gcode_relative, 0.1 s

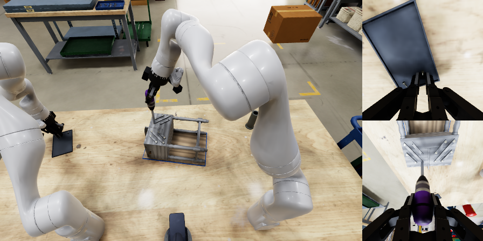R 468 81 314, 10 39 -92, -97 26 0, 33. L 520 613 28, 0 0 -100, 3 100 0, 12. Camera -84 -5 821, 63 -4 -77, -7 -100 0

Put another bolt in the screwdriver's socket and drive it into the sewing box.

T1 G91 G1 X0.3 Y0.9 Z-0.1 A0.0 B0.0 C0.0 S21.8
T2 G91 G1 X0.0 Y0.0 Z0.0 A0.0 B0.0 C0.0 S6.2
